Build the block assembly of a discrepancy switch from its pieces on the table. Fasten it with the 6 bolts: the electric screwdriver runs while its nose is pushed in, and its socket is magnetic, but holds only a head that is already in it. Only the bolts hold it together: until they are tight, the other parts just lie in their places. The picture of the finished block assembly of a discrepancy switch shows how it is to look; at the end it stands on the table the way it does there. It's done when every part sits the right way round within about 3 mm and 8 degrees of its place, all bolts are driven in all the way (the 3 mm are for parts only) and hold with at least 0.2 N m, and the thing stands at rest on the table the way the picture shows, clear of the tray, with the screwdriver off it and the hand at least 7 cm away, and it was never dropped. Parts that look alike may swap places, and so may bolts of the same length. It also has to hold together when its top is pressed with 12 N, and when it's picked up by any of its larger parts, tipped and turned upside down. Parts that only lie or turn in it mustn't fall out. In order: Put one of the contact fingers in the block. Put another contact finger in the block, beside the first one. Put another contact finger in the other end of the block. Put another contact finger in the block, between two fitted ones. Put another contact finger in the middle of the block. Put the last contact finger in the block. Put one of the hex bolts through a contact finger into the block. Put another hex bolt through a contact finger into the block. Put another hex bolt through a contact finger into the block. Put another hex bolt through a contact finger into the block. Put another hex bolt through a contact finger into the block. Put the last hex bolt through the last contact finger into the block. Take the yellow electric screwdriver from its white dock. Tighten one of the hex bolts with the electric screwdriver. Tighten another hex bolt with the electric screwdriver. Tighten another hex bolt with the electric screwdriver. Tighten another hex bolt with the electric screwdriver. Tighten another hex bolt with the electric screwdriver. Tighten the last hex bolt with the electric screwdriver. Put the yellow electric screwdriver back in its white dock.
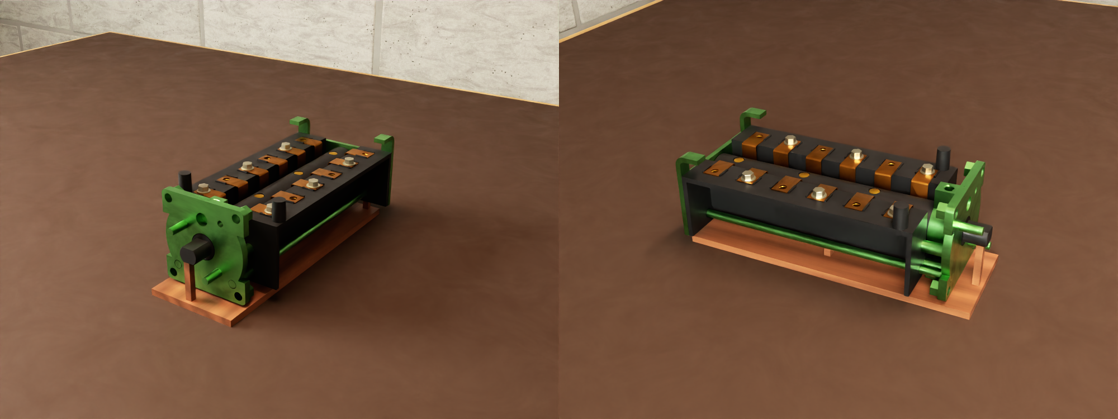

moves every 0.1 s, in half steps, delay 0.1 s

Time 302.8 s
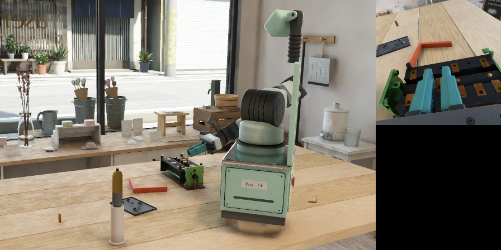C512 R505636734414532459457500590013e601567713

R498520502
R500518502
R500518500
R500516500
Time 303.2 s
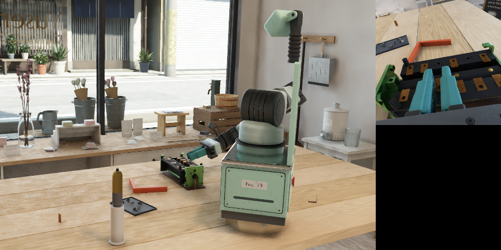C512 R505640734414531459457500590013e601572713

R500512500
R500510500
R500508500
hold
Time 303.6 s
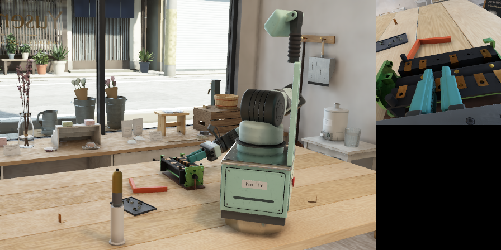C512 R505643734414531459457500590013e600573713

R500502500
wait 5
R500500498
hold
hold
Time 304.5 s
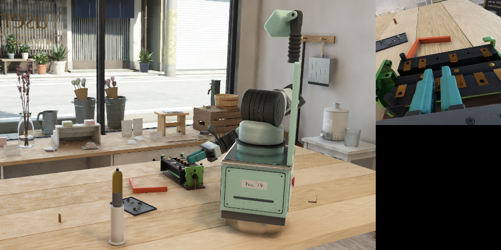C512 R505643734414531459457500590013e600573713

hold
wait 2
R500500500500500500506
hold
hold
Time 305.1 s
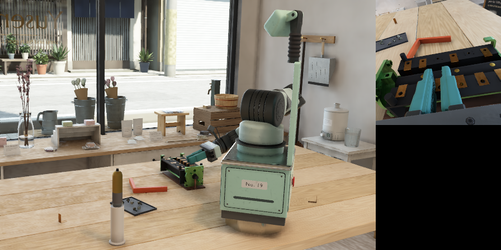C512 R505643734414531459457500590019e600573713

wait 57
R500498500500500500507
R500486500
R504474502
R528476505500496498500
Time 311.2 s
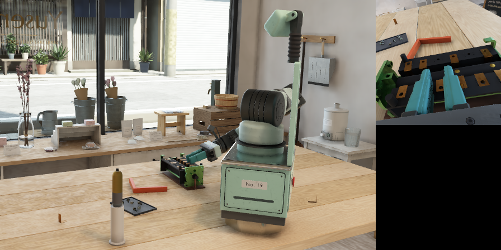C512 R505641734414531459457500590026e601571713

R558484510504492492500
R582496511511484482500e510454494
R598502510519474469500
R596506504525464463500
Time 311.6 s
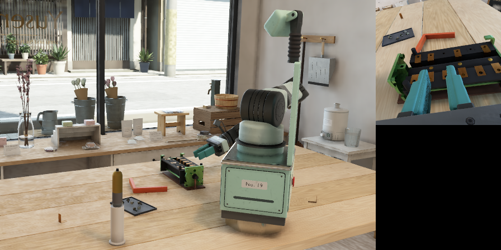C512 R519638736421541454449499586026e603561712

R588504501529458463500
R582504495531454467500e470434499
R578506491531452469500
R576506489533452471500
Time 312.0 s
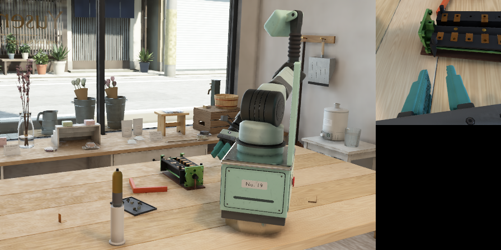C512 R538639735451569446425499567026e597546711

R578506487537452475500
R581506485539450478500e499430472
R579506485539452482500
R579506481541452486500
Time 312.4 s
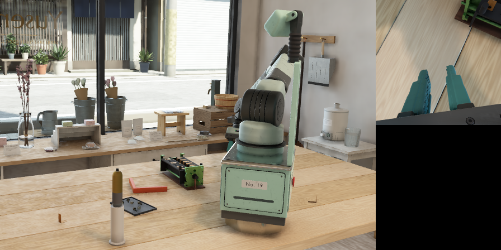C512 R555641733483588457407499536026e596531706

R579506477544452490500
R579506475544454494500e518432445
R579504471544454496500
R577506469544454500500
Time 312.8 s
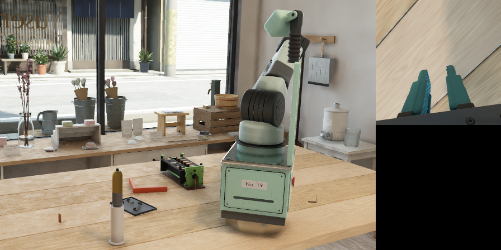C512 R572642728499599485400499501026e599516695

R573506469542454504500e508452452
R557504474532462507500
R539502478522472507500
R529504481514478507500e452482510
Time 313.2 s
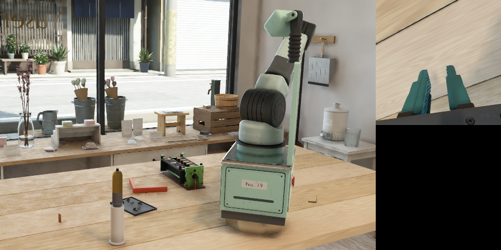C512 R586643721496599512404500470026e599508688

R529502481514480507500
R539500480518476507500
R561502470520462507500
R574506455518448509500
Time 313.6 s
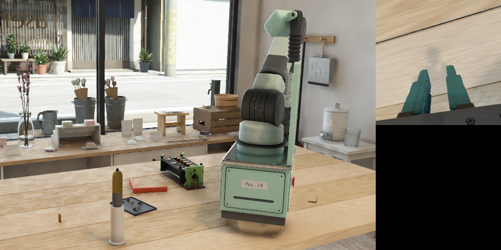C512 R594644717487597522412499453026e594507689

R580506441512440508500
R577506433504438504500
R575508423500436502500
R567510419498438500500
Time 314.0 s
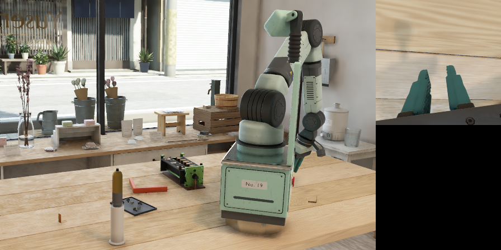C512 R611645703472594520441500419026e607512685

R559516418500446500500
R551522416500456500500
R539526422500470500500
R531526433500482500500
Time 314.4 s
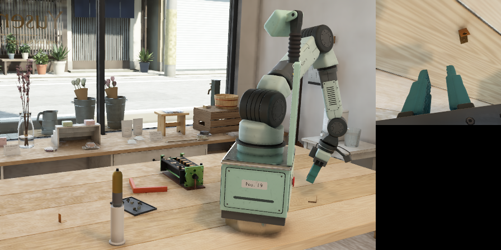C512 R623649686467594509475500403026e617517682

R524524445498490498500e537520477
R514522461
R507522478500498500500
R502518492
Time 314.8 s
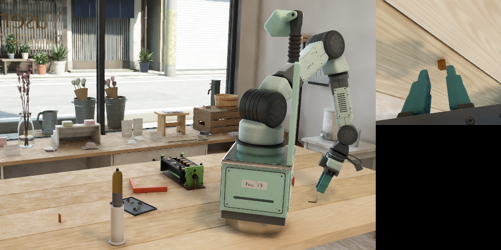C512 R627654675466594506482500402026e624521678

hold
hold
hold
hold
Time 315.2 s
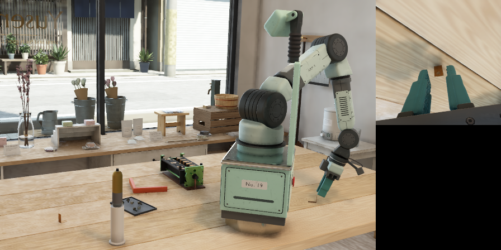C512 R627656674466594506482500402026e624522678

hold
R500502500
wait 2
R500502500500502500493
R500510500
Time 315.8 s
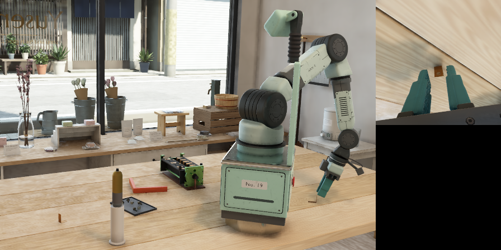C512 R627656674466594506481500402026e625523678

R500516500500504500500
R500518500500504500500
R500516500500504500500
R500512500
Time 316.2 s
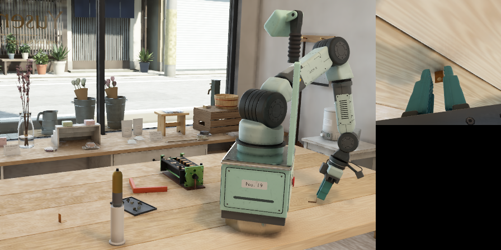C512 R627659675466594507479500402019e627526678

R500510500500502500500
R500510500500504500500
R500510500
R498508500
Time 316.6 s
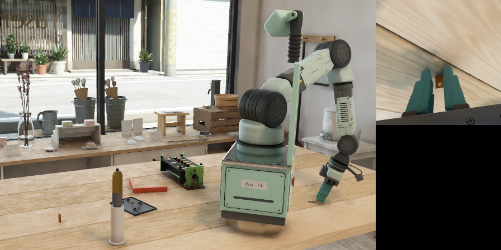C512 R627662674466594508477500403019e628528677

R498506500
hold
hold
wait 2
R500500500500502500497
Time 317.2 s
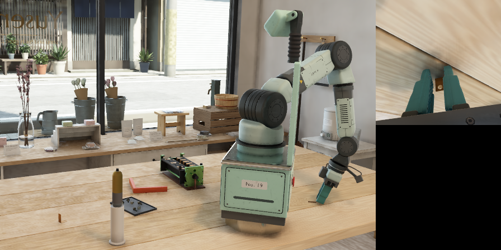C512 R627662675466594508477500403019e628528677

hold
hold
R500500500500500500497
hold
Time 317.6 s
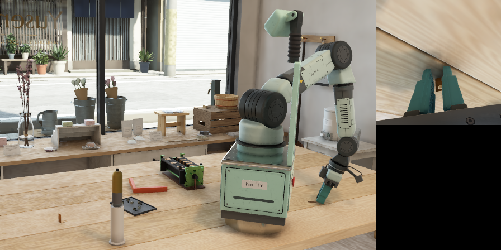C512 R627662675467594508476500403014e629528677

R500500500500500500497
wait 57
R500496500
R498486502
R496472508
R493458522500498500500
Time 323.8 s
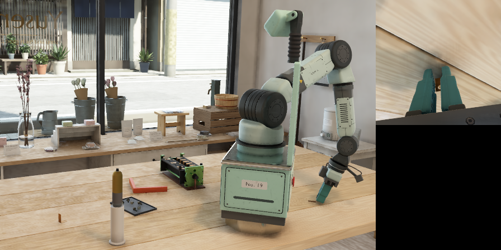C512 R627660675467594508476500403013e626525678

R488450539
R480440555500496500500
R472436561500494500500e433448523
R465434569500492500500
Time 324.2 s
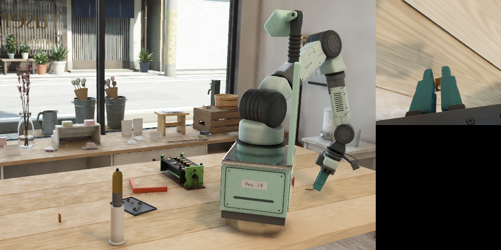C512 R623649684467594507478500402013e614515683

R459440574500488500500
R451452576500486500500
R443460580500486500500
R437474579500486502500e441486522
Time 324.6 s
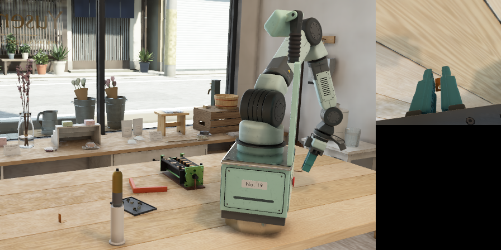C512 R614637700467594504487500401013e598508688

R433484577500484500500
R429492571504484494500
R427496567511486486500
R420498561519488475500e442472494
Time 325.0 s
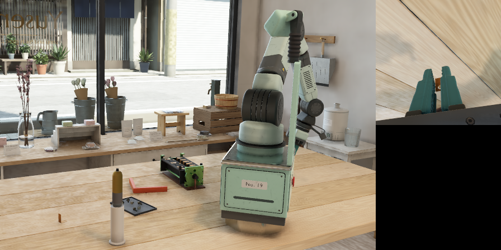C512 R599634716469595502498502400013e585505692

R416498555525490467500
R420496549527492463500
R420494543528494459500
R419492537526496459500e502490488
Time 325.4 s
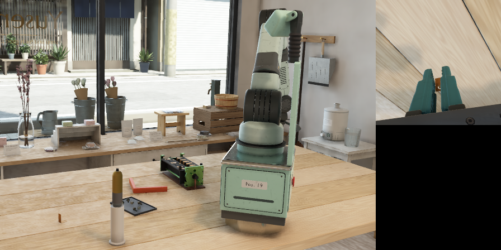C512 R581633728493598518508519402013e575499689

R415488533524498457500
R411492532522500459500
R405496524520500459500
R407496518516500459500
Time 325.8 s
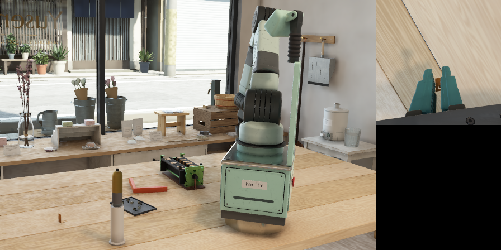C512 R562632734522591535517532407013e562502693

R408494514512500459500e387538529
R408494508506500458500
R410496504502500456500
R406500500500500454500
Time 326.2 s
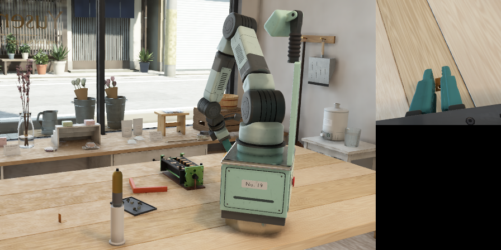C512 R542630737548577541528532409013e538511698

R404502496498500454500e394576512
R404502494494498452500
R402502490492496450500
R405504486492496454500
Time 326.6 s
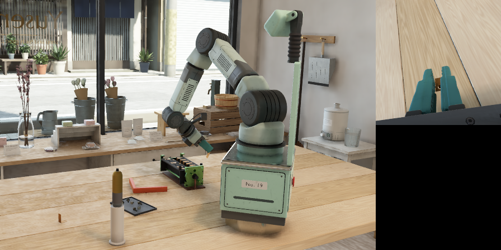C512 R521631736572557540537517409013e514529698

R409506486494496460500e415592481
R419508485497496470500
R431508485497496480500
R445508484500496488500
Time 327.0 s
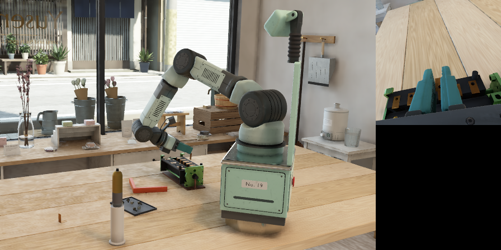C512 R502632732583538540542503409013e499545694

R459508488500498494500
R472510491
R486514495
R494510496
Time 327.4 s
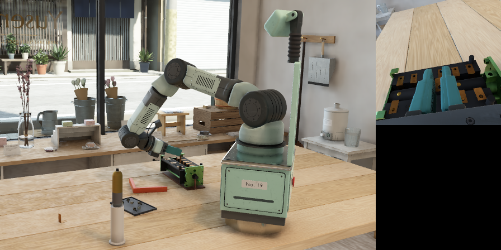C512 R495634729584535541543500410013e494551691

hold
hold
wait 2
R500500500500500498500
hold
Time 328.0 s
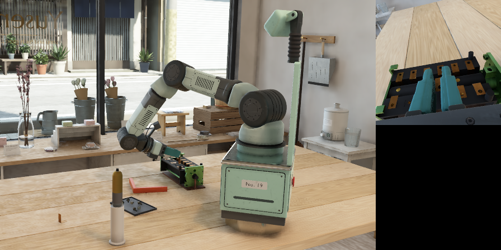C512 R494635729585535541543500410013e494551691

R500500500
hold
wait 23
R500506500502500498500
R502514500502500496500
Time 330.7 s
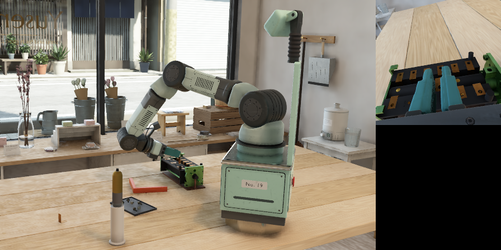C512 R494635729585534541543500410013e494552690

R502520500502500496500
R500520500
R500518500
R500516500
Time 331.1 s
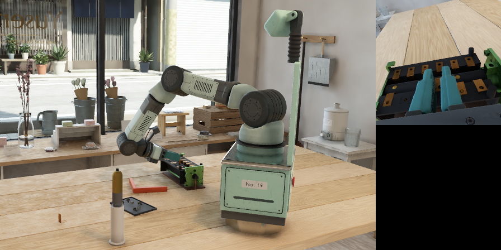C512 R494639729586532541543500410013e492557690

R500514500
R500512500
R500510500
R500508500
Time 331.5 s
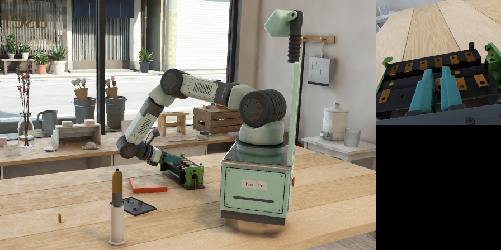C512 R494642729585532541543500410013e492559690

hold
hold
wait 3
R502500500500500500506
Re504504506
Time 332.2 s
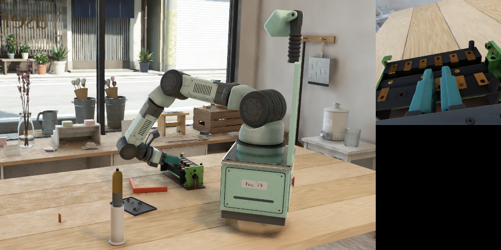C512 R495643729585532541543500410013e492559690

hold
hold
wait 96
R498496500500500500507
R498482500
